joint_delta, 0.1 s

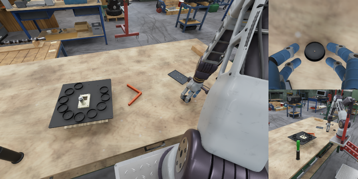R joints 40 40 121 0 19 -148, 639 -300 29, 0 0 -100, -31 95 0, 57, tips 19 -37 147, 18 36 147, -18 36 147, -18 -36 147. Torso joints 405. Base. Head -16 48. Camera 290 168 614, 64 -18 -74, -27 -96 0

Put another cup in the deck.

R497506501503496500501t500500500i500500500m500500500r500500500
